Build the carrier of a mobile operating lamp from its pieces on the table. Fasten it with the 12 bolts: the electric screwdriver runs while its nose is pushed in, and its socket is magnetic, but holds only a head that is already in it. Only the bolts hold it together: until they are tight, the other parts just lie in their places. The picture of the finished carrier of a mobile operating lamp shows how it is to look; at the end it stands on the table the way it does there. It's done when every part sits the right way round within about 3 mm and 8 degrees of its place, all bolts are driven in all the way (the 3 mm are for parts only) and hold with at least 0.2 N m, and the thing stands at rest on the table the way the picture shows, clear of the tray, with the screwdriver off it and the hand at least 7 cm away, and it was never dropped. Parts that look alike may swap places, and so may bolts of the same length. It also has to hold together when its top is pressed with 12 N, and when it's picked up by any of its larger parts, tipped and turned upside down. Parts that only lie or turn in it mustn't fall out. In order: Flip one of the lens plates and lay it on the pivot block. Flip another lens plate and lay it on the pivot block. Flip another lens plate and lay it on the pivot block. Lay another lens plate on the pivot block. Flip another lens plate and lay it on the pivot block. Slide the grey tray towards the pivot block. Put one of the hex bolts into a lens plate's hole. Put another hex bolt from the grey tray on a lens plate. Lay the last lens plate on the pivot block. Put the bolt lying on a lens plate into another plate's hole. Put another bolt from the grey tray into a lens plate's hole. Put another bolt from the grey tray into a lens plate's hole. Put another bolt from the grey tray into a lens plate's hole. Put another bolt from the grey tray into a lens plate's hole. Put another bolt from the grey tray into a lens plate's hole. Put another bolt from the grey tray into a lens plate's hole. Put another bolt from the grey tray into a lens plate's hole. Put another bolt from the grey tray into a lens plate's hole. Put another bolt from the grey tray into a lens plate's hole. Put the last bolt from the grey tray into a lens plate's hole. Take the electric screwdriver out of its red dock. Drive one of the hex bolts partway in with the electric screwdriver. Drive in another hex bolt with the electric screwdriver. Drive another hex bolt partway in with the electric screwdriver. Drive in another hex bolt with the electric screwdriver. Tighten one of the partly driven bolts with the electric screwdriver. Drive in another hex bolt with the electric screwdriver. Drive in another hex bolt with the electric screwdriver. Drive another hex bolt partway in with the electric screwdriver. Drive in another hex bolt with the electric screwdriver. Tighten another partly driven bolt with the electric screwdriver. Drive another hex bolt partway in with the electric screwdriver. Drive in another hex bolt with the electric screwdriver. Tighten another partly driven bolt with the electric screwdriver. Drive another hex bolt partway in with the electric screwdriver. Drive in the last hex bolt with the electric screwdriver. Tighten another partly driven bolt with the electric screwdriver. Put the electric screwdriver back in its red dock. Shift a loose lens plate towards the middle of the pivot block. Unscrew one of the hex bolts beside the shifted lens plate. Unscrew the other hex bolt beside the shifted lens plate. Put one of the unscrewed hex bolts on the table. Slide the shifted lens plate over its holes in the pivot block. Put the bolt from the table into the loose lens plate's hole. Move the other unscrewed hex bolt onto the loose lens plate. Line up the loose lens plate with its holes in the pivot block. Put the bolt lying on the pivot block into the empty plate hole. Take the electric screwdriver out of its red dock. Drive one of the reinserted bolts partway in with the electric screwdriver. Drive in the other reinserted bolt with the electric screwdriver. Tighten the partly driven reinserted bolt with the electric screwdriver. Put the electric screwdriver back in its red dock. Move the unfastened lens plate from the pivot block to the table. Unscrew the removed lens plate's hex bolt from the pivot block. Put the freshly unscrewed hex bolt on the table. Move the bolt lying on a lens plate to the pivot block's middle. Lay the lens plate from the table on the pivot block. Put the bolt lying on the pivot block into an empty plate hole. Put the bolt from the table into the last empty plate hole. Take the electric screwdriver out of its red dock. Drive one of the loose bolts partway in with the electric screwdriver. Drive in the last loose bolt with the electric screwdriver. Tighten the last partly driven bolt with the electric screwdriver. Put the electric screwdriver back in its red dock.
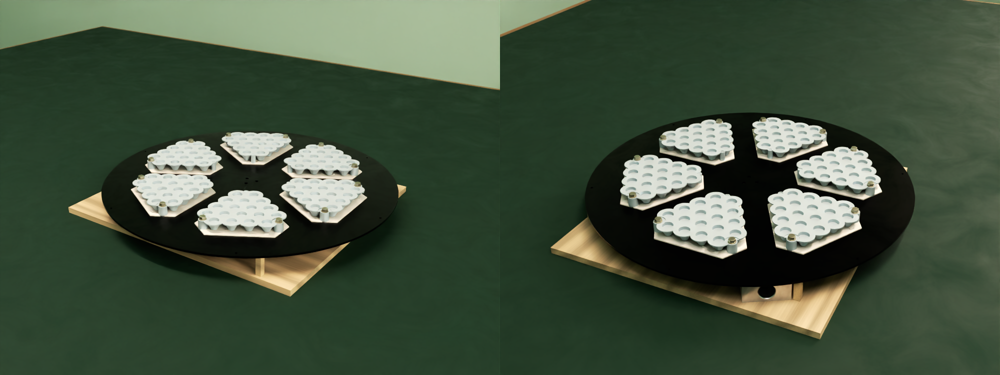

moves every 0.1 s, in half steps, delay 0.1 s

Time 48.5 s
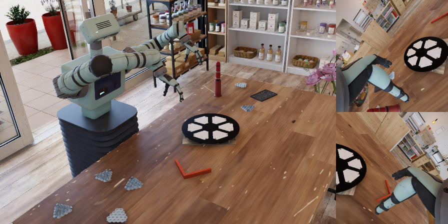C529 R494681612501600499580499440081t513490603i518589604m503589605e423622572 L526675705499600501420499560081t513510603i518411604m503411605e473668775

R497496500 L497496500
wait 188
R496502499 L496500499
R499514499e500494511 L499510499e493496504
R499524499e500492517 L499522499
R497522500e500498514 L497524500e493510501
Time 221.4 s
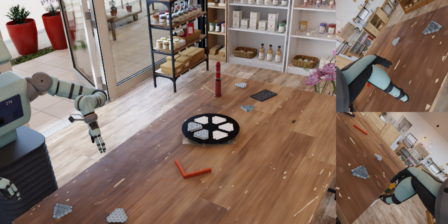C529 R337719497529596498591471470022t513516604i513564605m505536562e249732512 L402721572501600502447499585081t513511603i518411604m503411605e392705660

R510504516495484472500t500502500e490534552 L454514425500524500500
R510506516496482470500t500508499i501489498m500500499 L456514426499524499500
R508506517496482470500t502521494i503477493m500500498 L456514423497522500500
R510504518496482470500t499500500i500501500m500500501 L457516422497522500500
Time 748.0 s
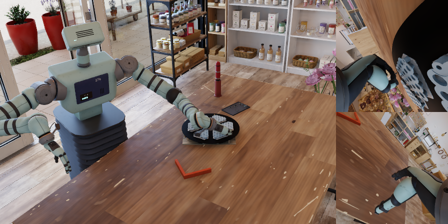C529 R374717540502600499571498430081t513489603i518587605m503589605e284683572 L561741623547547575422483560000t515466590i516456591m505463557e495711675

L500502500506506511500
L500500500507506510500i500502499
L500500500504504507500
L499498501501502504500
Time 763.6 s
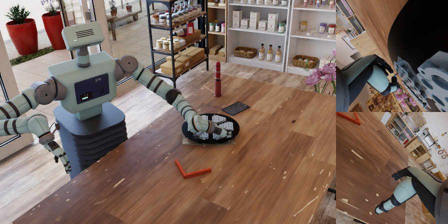C529 R374717540502600499571498430081t513489603i518587605m503589605e284683572 L560740621552538577423481561005t514473590i515448592m505463562e494712673

L493448487497498500500t501501500i500498500
L493452493493492501500
L494462500487486504500t500501500
L499476504482480507500e499488479
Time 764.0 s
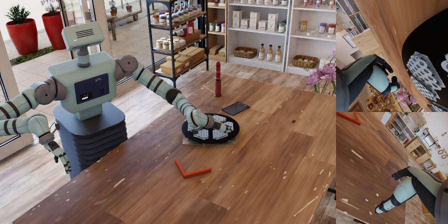C529 R374717540502600499571498430081t513489603i518587605m503589605e284683572 L559731619548542577421482559006t515474590i515447592m505463562e494710670

L501488510480474508500
L501494510479474510500
L500496508476474510500
L501496510476474510500
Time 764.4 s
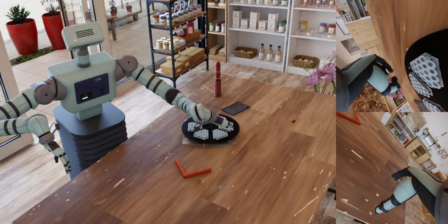C529 R374717540502600499571498430081t513489603i518587605m503589605e284683572 L559729621530557576412485546007t514474590i515446592m505463562e493709666

L501494510477474508500
L498494510477474508500
L500496511476474507500
L501494510476476504500
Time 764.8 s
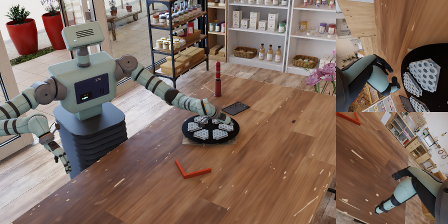C529 R374717540502600499571498430081t513489603i518587605m503589605e284683572 L559729623511572569406486530007t514474590i515446592m505463562e492707663

L501490510477476503500
L500490511476474501500
L498492513476474498500
L497490511475474497500
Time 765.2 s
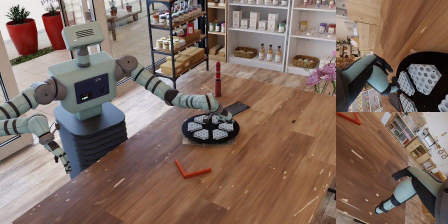C529 R374717540502600499571498430081t513489603i518587605m503589605e284683572 L559728625497584555402488513007t514474590i515446592m505463562e492708662

L498490513475474497500
L501490513477474497500e501502504
L501490513477474497500
L500492511476476498500
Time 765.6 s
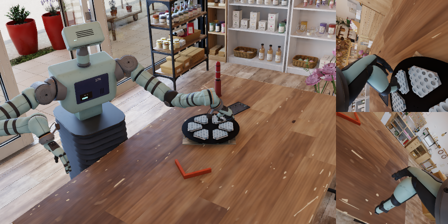C529 R374717540502600499571498430081t513489603i518587605m503589605e284683572 L558727627490593536400492495007t514474590i515446592m505463562e491710663

L498494513475476497500
L497496514477474494500
L497498514479474493500
L497500511477474488500
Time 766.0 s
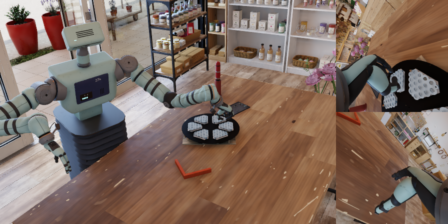C529 R374717540502600499571498430081t513489603i518587605m503589605e284683572 L558727629489598516403492477007t514474590i515446592m505463562e489713664

L496504510479474487500
L496504510479474487500
L494506511479476487500
L494504511479474487500
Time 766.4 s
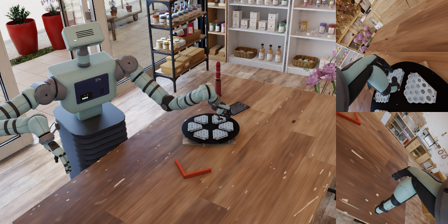C529 R374717540502600499571498430081t513489603i518587605m503589605e284683572 L557728631497600497409496459007t514474590i515446592m505463562e485719666

L496504510479474490500
L497504511480476488500e489516511
L497504511483480489500
L497502508487484493500
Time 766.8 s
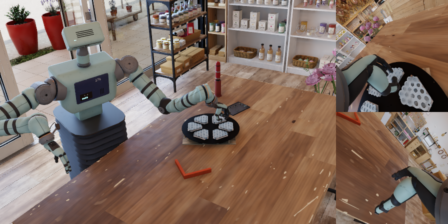C529 R374717540502600499571498430081t513489603i518587605m503589605e284683572 L556730633508598482418496443007t514474590i515446592m505463562e481724668

L499502504493490496500
hold
hold
hold
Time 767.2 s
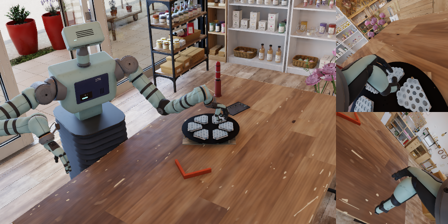C529 R374717540502600499571498430081t513489603i518587605m503589605e284683572 L556731634512597478421496438007t514474590i515446592m505463562e480725668

hold
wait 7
B500502503
B499508514
L501498504499500501500 B498516531
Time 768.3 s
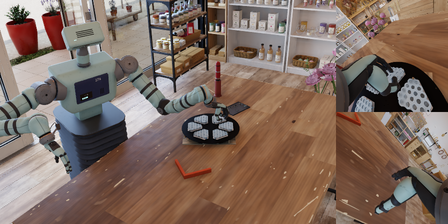C529 R377717541502600499572498431081t513489603i518587605m503589605e288683571 L557730637513597479423497437007t514474590i515446592m505463562e482725671

B496524546
B495531556
B495534562
B495532560
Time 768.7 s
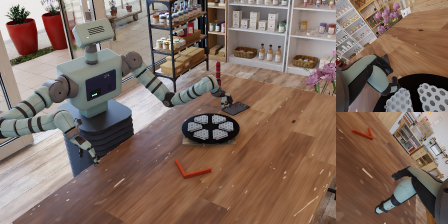C529 R409717554502600499583498444081t513489603i518587605m503589605e315683568 L571731679515597480434495425007t514474590i515446592m505463562e490725699

B495528553
B497522540
L493492496 B498513523
hold
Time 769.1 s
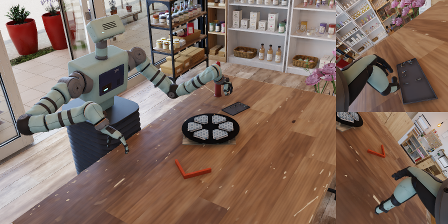C529 R431716567502600499589498454081t513489603i518587605m503589605e336683569 L577731711518597482444495418007t514474590i515446592m505463562e493725720

hold
hold
hold
hold
